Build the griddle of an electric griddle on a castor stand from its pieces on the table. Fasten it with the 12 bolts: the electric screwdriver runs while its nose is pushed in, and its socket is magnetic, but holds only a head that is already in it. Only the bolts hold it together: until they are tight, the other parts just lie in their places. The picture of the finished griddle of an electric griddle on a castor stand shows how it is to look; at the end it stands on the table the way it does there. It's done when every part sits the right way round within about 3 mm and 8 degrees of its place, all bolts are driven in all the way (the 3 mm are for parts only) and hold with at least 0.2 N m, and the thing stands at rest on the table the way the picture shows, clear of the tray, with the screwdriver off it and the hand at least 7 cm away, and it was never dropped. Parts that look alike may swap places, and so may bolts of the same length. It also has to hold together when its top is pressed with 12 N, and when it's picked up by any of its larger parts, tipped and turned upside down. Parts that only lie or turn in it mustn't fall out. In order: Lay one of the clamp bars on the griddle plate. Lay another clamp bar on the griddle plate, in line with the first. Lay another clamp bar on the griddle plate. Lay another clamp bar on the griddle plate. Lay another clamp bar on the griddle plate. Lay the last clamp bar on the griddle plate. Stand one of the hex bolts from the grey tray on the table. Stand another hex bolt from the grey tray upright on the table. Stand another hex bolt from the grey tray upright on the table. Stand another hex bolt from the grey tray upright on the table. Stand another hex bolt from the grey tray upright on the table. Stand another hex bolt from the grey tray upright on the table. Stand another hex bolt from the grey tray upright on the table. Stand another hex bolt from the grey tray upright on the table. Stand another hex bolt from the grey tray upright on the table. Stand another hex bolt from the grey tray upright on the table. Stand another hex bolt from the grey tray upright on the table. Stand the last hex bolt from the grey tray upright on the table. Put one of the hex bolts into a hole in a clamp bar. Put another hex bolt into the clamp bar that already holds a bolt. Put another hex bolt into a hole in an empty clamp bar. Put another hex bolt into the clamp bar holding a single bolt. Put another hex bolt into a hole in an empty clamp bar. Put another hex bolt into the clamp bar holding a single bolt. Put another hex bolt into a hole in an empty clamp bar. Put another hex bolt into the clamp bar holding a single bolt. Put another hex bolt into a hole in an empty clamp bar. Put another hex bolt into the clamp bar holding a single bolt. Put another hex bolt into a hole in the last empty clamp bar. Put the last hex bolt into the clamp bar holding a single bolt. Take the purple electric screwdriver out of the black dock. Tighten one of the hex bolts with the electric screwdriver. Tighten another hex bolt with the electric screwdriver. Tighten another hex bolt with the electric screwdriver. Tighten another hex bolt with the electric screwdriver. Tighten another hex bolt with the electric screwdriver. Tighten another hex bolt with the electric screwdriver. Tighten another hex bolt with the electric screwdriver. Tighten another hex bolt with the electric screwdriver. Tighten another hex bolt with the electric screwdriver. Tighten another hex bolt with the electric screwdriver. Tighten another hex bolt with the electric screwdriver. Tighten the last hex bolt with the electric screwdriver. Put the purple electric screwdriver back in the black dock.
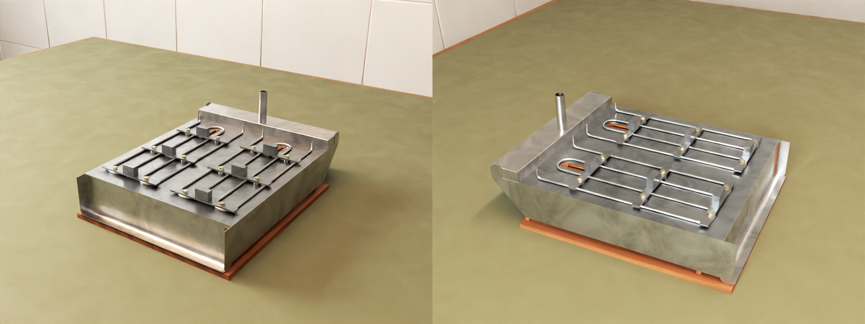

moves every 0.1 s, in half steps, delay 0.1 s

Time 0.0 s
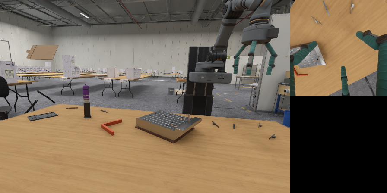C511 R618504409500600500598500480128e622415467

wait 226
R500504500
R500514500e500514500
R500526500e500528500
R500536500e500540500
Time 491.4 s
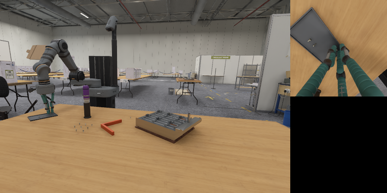C511 R332578487501600509417496555014e340462520

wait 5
R500500500502500501500
R500502497502500507500
R501502496503500512500
R502502497503500510500
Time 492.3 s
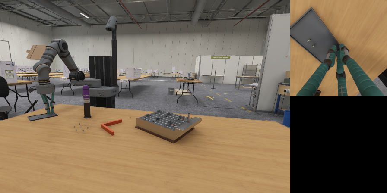C511 R332578487499600510417493555014e340462519

hold
hold
hold
hold
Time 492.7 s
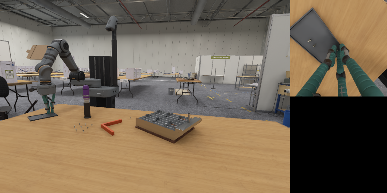C511 R332578486494599511417489555013e343463518

hold
hold
hold
hold
R500500500500500500495
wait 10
R500498500
R500492500
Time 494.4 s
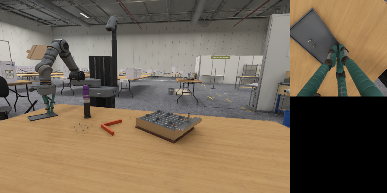C511 R332578486494599511417489555009e343462518

R498484499
R500476500
R501470498
R501470498501502498500
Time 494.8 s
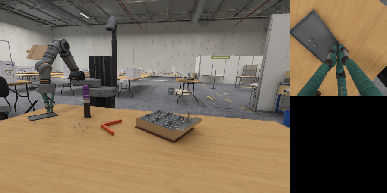C511 R332574486494599511417489555009e343460521

R505476496500508497500
R510488493499514494500
R515496486499520492500
R519500482497526490500
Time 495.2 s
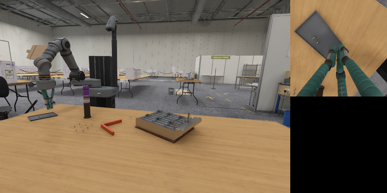C511 R334570485497599511420491560009e343460522

R523502480497530488500
R526500479498534486500
R526500479498536486500
R525500476499534484500
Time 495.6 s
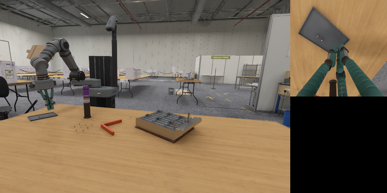C511 R339570480510599508438500579009e341461520

R527502478501534486500
R525500476502534484500
R527500478502534484500
R525500476504534485500
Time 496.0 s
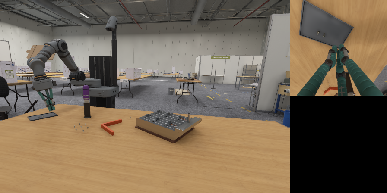C511 R345570475523597505461504592009e339464517

R527500478505534484500
R527500478505532484500
R527500478508532483500
R527500478508534483500
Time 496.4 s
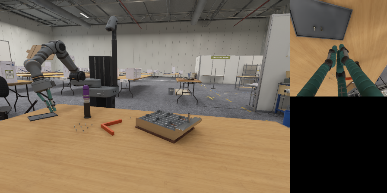C511 R351570470535594502486503599009e337466514

R525502476508532483500
R524500478510532483500
R524500478512532481500
R527502478512530481500
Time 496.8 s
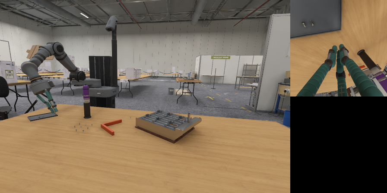C511 R356570465547588499511495599009e335470510

R525502476513530482500
R525500476513530482500
R527500478513530482500
R527500478516528482500
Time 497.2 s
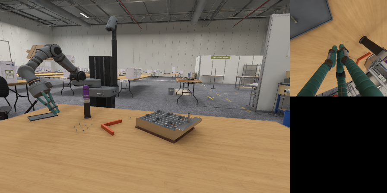C511 R362570460558581496532482593009e334474506

R525500476516528482500
R527500478517528480500
R527500478517526480500
R525502476517526480500
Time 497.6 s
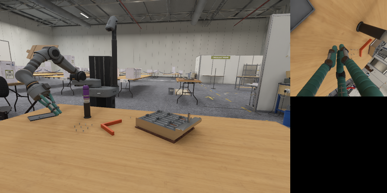C511 R368570455568573493547465581009e333479502

R525502476520526480500
R526502479520524480500
R527500478520524480500
R527500478520522480500
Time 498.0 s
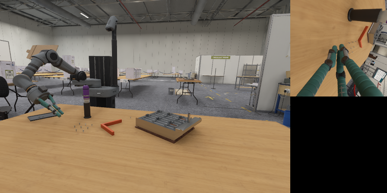C511 R374571450576564490554446565009e332485498

R527502478523522480500
R525502476524522478500
R527502478523520480500
R527502478523518480500
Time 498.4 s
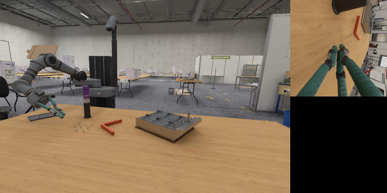C511 R379571444584553487553427544009e332492494

R527502478524518478500
R525502476524518478500
R527502478526518479500
R527500478527516478500
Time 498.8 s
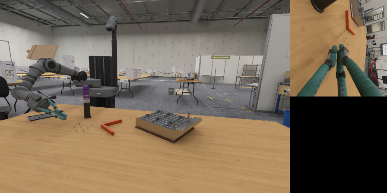C511 R385571439590541485544413523009e333501490

R524500478524514478500
R523502480522512481500
R519502484519510484500
R514502488514508488500
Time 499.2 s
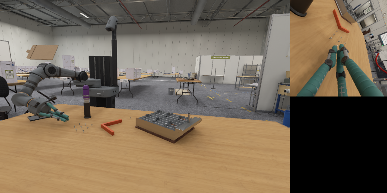C511 R391572435594530482531405502009e335509488

R509510492509504492500
R505520496505502496500
R501522498
R500518500
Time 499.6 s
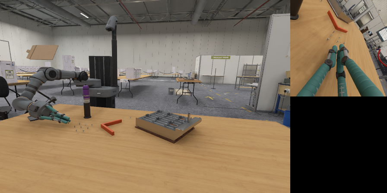C511 R392574433595526482526404495009e336513487

R500514500
R500512500
hold
R498502499
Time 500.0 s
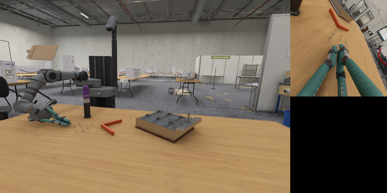C511 R392578433595526482526404495009e336516486

hold
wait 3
R500502500
R500504500
R500504500
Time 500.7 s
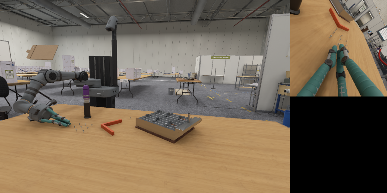C511 R392578433595527482526404495009e335516486

hold
R500502500
R500504500
R500500500
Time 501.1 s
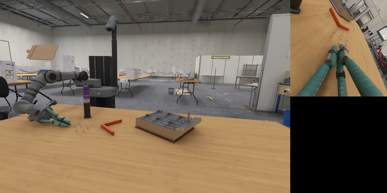C511 R392578433595526482526404495009e335517486

hold
hold
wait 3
R500500500500500500504
hold
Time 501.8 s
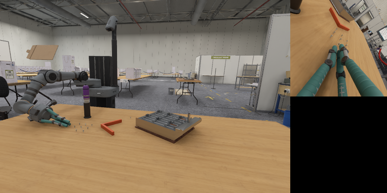C511 R392578433595527482526404495009e335517486

hold
R497500500
R494498501
R489494502
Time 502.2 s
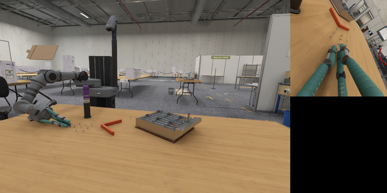C511 R392578433595527482526404495013e335517487

R486492502500500500520
R485488504
R488482503
R492480501
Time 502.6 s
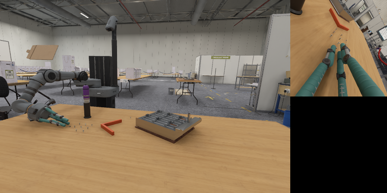C511 R389576434595527481526404495027e333514488

R494486501
R497494500
hold
hold
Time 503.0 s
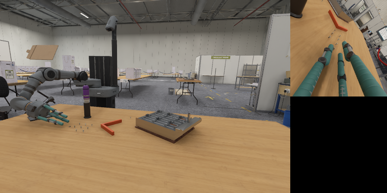C511 R388573434595527482526404495033e333513488

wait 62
R500498500502500501500
R502498501501500506500
R503500500502500511500
R506500499504500518500
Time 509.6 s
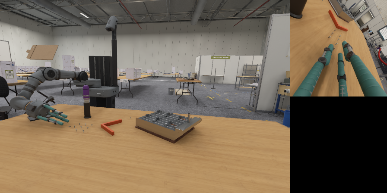C511 R388573434594528482528404495033e333511488

R507498498506500525500
R508498499507500530500
R508498499509500534500
R510498497508500536500
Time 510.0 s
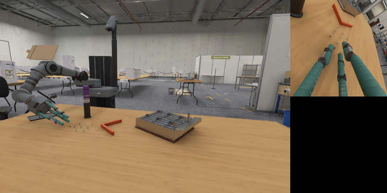C511 R390573434586548483547412490033e340497489

R510498497508502536500
R511500498508502536500
R511500498508500536500
R510498497508500536500
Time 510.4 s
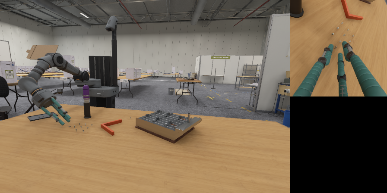C511 R392573433570570486569429484033e351486491

R510498497508500536500
R510498497508500536500
R511500498508502536500
R511502498507502538500
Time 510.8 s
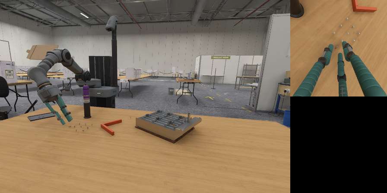C511 R394573433548587491585451480033e364481492

R511500498507500538500
R511500498508500536500
R510502497508502536500
R510502497508502533500
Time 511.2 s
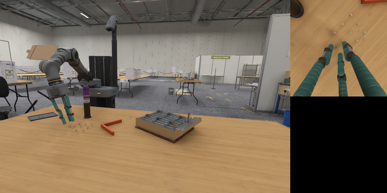C511 R396572432523597496595477477033e378482491

R508502499506502529500
R506504499505502524500
R503504500504500515500
R503506500501500508500
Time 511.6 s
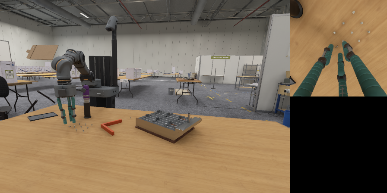C511 R398573432503600500597497476033e387486489

R502508501
R502508501
hold
hold
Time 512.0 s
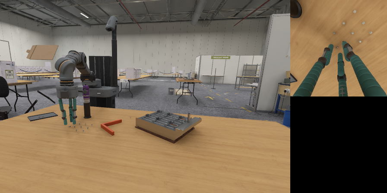C511 R398574432501600500597499476033e388487489

hold
hold
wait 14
R500500500502500501480
hold
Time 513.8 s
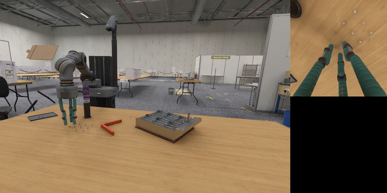C511 R398574432501600500597499475032e388487489

hold
hold
hold
hold
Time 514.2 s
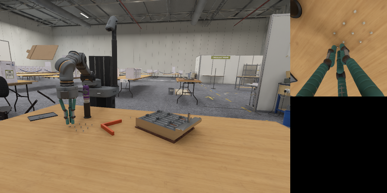C511 R398574432500600501597500475013e388488488

R500502500
R500506500499496502500
R502512501500494503500
R503514500502494501500
R503514500502496501500
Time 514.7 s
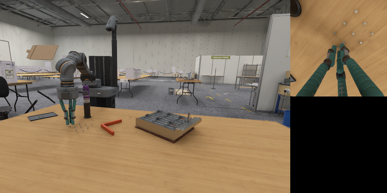C511 R399576432499600501598501478013e389489488

R500514500
R499516502
R499518502
R499520502
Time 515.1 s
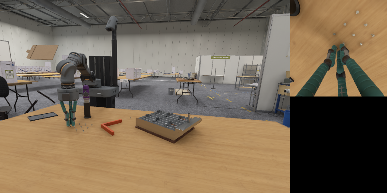C511 R399577432500600500598500480013e389489488

hold
R499520502
hold
hold
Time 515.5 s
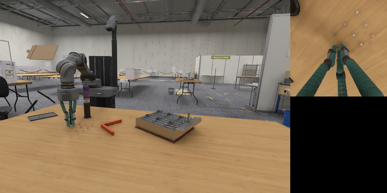C511 R399577432500600500598500480013e389489488

hold
hold
hold
hold
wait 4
